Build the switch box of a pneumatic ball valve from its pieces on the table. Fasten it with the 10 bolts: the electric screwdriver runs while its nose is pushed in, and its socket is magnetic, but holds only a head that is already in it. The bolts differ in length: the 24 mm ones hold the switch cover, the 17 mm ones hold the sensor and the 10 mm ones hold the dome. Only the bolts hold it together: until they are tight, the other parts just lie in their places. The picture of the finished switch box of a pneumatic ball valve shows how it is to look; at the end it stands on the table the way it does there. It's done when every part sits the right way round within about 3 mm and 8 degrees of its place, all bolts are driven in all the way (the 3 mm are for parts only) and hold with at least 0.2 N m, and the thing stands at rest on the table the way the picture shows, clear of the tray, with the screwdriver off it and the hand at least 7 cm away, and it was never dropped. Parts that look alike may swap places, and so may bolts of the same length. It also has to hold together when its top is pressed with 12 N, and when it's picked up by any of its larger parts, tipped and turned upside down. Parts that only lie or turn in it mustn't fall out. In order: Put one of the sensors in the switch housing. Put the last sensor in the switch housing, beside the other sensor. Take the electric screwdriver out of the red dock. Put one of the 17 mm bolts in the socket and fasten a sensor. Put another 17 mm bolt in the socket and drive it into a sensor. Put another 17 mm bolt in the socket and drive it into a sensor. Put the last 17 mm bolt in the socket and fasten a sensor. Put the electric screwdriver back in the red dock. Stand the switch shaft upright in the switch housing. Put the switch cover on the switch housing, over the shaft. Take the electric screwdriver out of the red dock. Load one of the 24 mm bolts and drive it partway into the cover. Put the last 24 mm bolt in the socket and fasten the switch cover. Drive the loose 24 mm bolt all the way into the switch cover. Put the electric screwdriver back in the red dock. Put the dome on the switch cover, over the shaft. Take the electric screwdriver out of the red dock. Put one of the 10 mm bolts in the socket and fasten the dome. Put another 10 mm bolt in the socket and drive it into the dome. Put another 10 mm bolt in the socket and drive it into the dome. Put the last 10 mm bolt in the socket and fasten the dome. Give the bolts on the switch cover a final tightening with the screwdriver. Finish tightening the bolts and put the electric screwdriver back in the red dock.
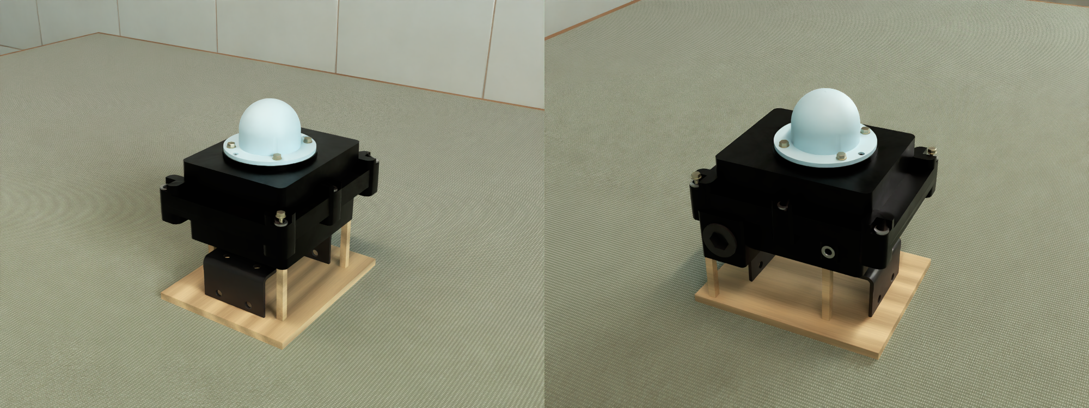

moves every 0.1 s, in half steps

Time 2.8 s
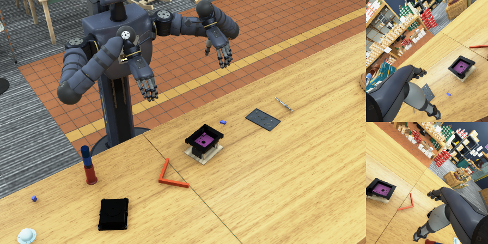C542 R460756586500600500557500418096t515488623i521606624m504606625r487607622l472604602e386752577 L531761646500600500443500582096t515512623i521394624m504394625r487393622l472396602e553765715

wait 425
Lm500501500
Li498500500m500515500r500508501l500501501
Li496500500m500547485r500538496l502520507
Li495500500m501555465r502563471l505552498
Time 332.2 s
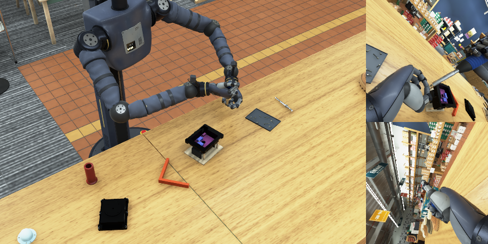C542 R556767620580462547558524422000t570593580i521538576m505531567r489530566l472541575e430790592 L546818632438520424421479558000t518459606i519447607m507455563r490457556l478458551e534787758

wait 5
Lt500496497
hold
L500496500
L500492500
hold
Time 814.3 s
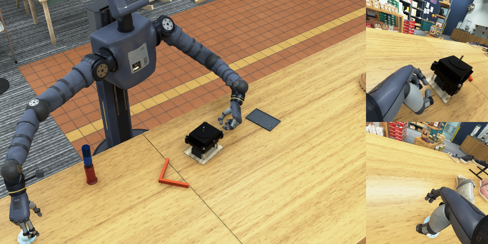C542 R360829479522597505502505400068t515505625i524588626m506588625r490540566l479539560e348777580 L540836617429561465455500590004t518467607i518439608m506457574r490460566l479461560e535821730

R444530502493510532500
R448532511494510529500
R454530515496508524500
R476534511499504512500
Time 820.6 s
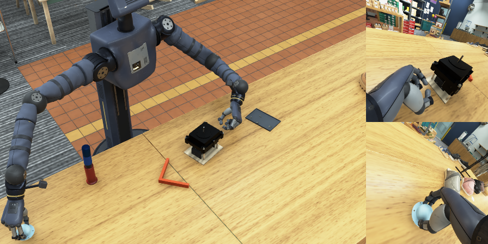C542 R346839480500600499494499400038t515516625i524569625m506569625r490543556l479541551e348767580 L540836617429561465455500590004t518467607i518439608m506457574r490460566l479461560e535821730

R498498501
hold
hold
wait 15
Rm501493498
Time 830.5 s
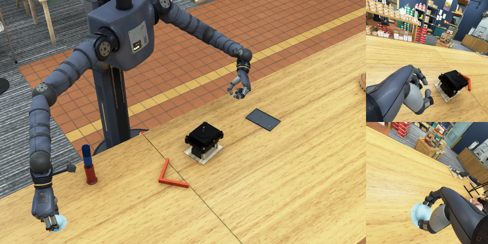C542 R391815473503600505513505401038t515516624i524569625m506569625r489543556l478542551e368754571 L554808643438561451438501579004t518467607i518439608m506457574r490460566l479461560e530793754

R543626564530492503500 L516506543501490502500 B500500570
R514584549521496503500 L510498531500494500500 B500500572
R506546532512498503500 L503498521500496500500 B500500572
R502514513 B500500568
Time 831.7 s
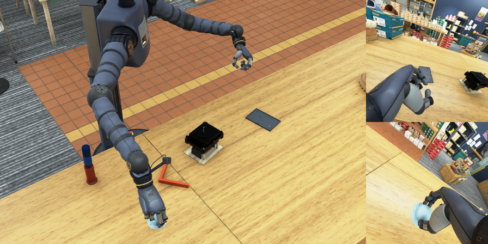C542 R471811474500600500547500412038t515516624i524569625m506569625r489543556l478542551e418745560 L566808692458561433416500554004t518467607i518439608m506457574r490460566l479461560e504794786

R476500496500504500500e506460499 L499502485502502499500
L502500499
R499500503
hold
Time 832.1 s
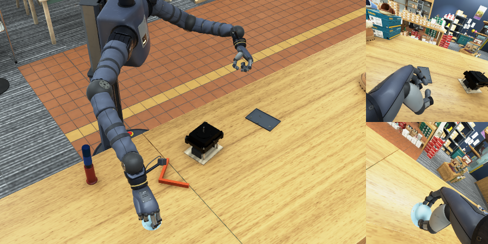C542 R468811473500600500545500411038t515516624i524569625m506569625r489543556l478542551e419740560 L566809690457562434416500555004t518467607i518439608m506457574r490460566l479461560e505794784

hold
hold
hold
hold
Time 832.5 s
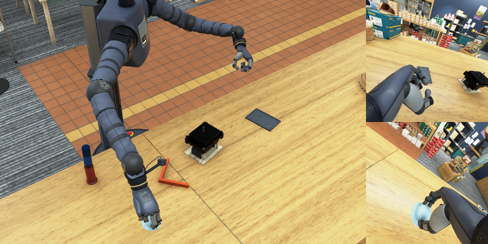C542 R468812473500600500545500411038t515516624i524569625m506569625r489543556l478542551e419740560 L566809690457562434416500555004t518467607i518439608m506457574r490460566l479461560e505794784

hold
hold
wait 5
Rt501513498i499494498
hold
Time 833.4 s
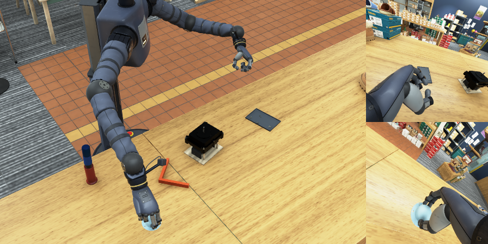C542 R468812473500600500545500411038t515516624i524569625m506569625r489543556l478542551e419740560 L566809690457562434416500555004t518467607i518439608m506457574r490460566l479461560e505794784

hold
Ri499494499
hold
hold
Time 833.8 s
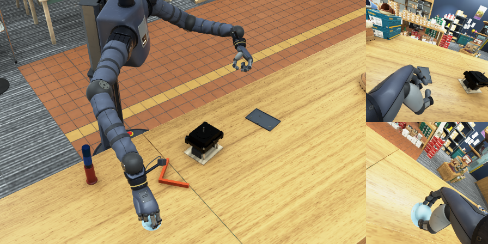C542 R468812473500600500545500411038t516516624i523569625m506569625r489543556l478542551e419740560 L566809690457562434416500555004t518467607i518439608m506457574r490460566l479461560e505794784

hold
hold
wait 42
R502498504
R510494517503500501500
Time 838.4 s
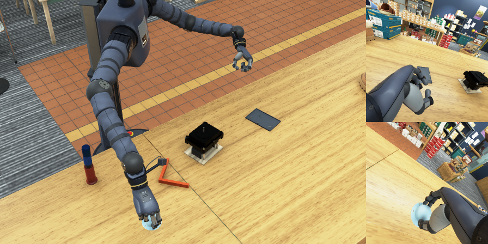C542 R469812474500600500545500411038t516516624i523569625m506569625r489543556l478542551e419739560 L566809690457562434416500555004t518467607i518439608m506457574r490460566l479461560e505794784

R520488537505500502500
R530484559506500504500
R536482576510500506500
R539482588514500507500e523420516
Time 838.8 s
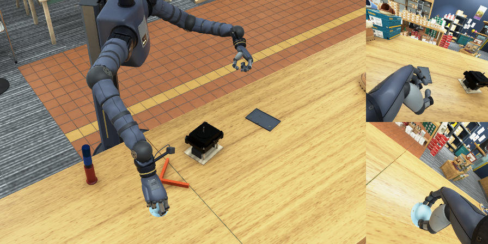C542 R475808488496600506545507411038t516516624i523569625m506569625r489543556l478542551e421725562 L566809690457562434416500555004t518467607i518439608m506457574r490460566l479461560e505794784

R542482593514500507500
R542484593514500507500
R543486590517500508500
R546484589517500508500e529460519
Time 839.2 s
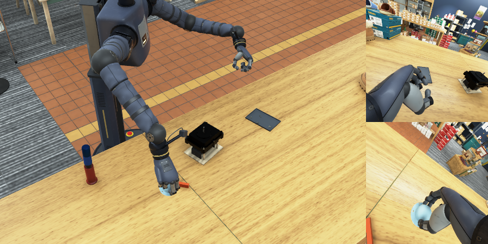C542 R484805508491598517544519412038t516516624i523569625m506569625r489543556l478542551e427711566 L566809690457561434416500555004t518467607i518439608m506457574r490460566l479461560e505793784

R549480590517500508500
R550478591518500509500
R545478591519500508500e528470518
R544480592519500507500
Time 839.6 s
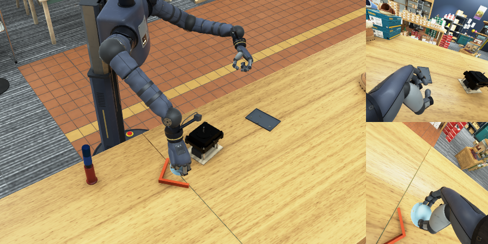C542 R494800529485594529542533416038t516516624i523569625m506569625r489543556l478542551e434703571 L566809690457562434416500555004t518467607i518439608m506457574r490460566l479461560e505794784

R544482594517498508500
R545480591e533466527
R545478590502500499500
R544476592494500496500e524456537
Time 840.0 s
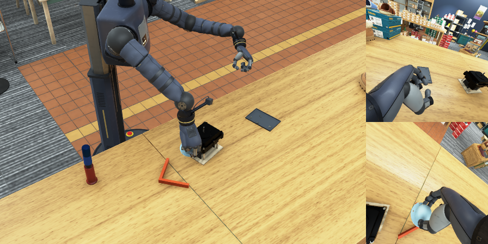C542 R504796549483593533542537417038t516516624i523569625m506569625r489543556l478542551e441695577 L566809690457562434416500555004t518467607i518439608m506457574r490460566l479461560e505794784

R543478595488500493500e516462534
R541480596485500492500e515468533
R542482598485500492500e519476526
R541482596485500492500e517486518
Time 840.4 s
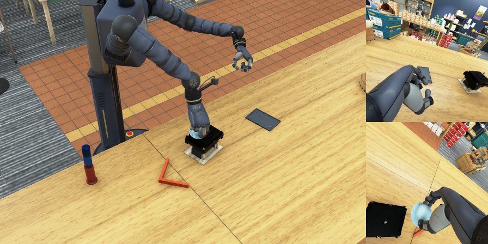C542 R513792570488597522544525414038t516516624i523569625m506569625r489543556l478542551e445687585 L566808690457562434416500555004t518467607i518439608m506457574r490460566l479461560e505794784

R540482594485502492500e519496511
R540480594485502492500e524504504
R542476593485500492500e531510501
R543476595488500493500t500512499e541514503
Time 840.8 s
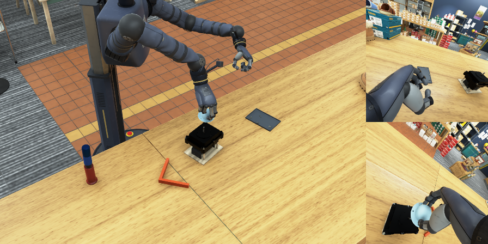C542 R522787590494599510545512412038t516516624i523569625m506569625r489543556l478542551e451687586 L566809690457562434416500555004t518467607i518439608m506457574r490460566l479461560e505793784

R541478596488500493500e552518507
R540480594488500493500e558520510
R537482587490500494500e559524512
R527488567494500496500t501513498e547522511
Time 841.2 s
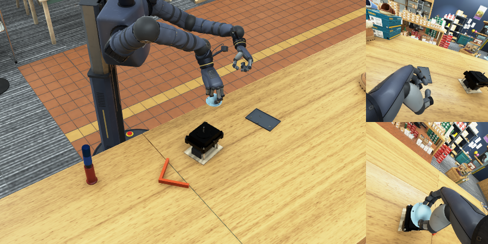C542 R531783609499600501545501411038t515516625i523569625m506569625r489543556l478542551e463691589 L566809690457562434416500555004t518467607i518439608m506457574r490460566l479461560e505794784

R518492542496500497500e531518505
R508496521
hold
hold
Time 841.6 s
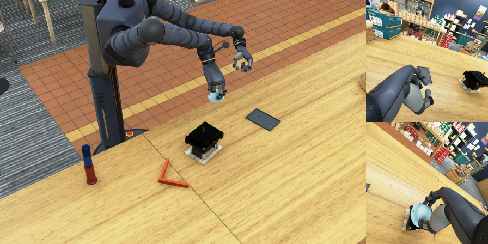C542 R532782613500600500545500411038t515516625i523569625m506569625r489543556l478542551e468694590 L566809690457562434416500555004t518467607i518439608m506457574r490460566l479461560e505794784

hold
hold
hold
R500500500 B500500502
R504500505500498500500 L499500507500498500500 B499500509
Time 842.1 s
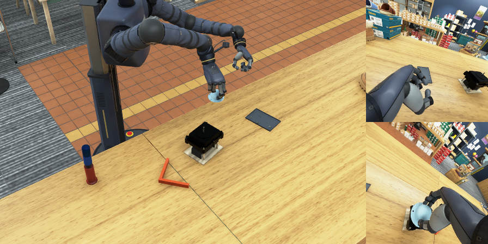C542 R533782614500600500546500411038t515516625i523569625m506569625r489543556l478542551e468694590 L566809690457562434416500554004t518467607i518439608m506457574r490460566l479461560e505794785

R512500516500496500500 L501500522500496500500 B497500520
R520498533500494500500e523508511 L501500539500494500500 B496500531
R524498542500492500500e529522504 L499500549500492500500 B495500541
R524498542498490501500e531530501 L497500550500490500500 B494500551
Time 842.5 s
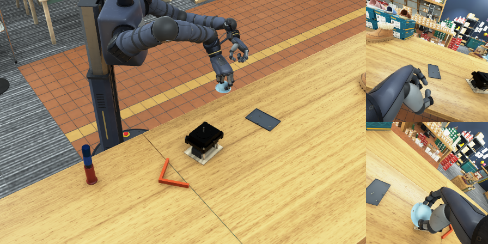C542 R543783633500600500559500419038t515516625i523569625m506569625r489543556l478542551e480696597 L564809714468562428409500540004t518467607i518439608m506457574r490460566l479461560e492793797

R522500536500490500500e529532500 L497500546500490500500 B492500559
R516500534500492500500e527532501 L492500539500492500500 B491500565
R511498532499494498500e523530502 L489498534500494500500 B491499571
R507498530499494498500e521528501 L490498531500494500500 B490499575
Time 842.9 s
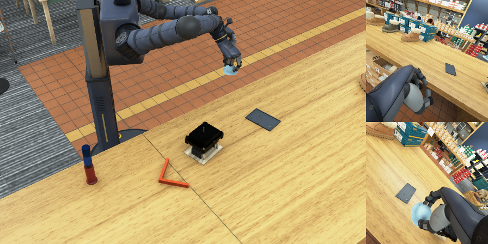C542 R553782668500600499578500437038t515516625i523569625m506569625r489543556l478542551e501703612 L552809751488562422401500515004t518467607i518439608m506457574r490460566l479461560e462793815

R505500524502494499500e516524501 L491500524 B490499578
R502500514 L492500515498498501500 B490499578
R501500506e505512502 L494500507 B490499578
L498498501 B490499576
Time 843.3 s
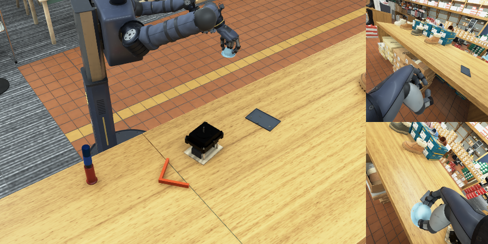C542 R552783703500600500591500459038t515516625i523569625m506569625r489543556l478542551e518706635 L530809784508561421401500490004t518467607i518439608m506457574r490460566l479461560e427792823

R500500496 L503498496 B491499573
R499498489e494486496 L506498490502502499500 B491499567
R501500479500504500500e488476494 L512500483502504499500 B492499560
R502500472500506500500e485472492 L518500478500504500500 B493500553
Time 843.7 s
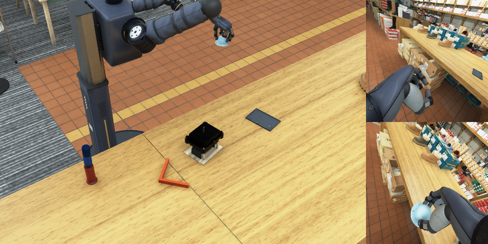C542 R546782727500600500597500476038t515516625i523569625m506569625r489543556l478542551e524704656 L509808802522562425404500472004t518467607i518439608m506457574r490460566l479461560e399792822

R507500468500506500500e481472489 L523500474500506500500 B494500544
R509500463500506500500e480470485 L527500474500508500500 B496500535
R510500460500508500500e482472480 L533500471500508500500 B497500524
R511500457500510500500e484478476 L536500468500508500500 B498500514
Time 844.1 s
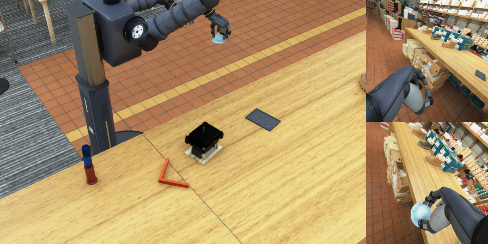C542 R543783731500600500598500480038t515516625i523569625m506569625r489543556l478542551e523698664 L504809805525561425405500468004t518467607i518439608m506457574r490460566l479461560e391793818

R511500453500510500500 L535500466500510500500
R510498455500508500500e491488471 L532500469500508500500
R507500468498506501500 L525500477500506500500
R503500483e489486496 L514500487
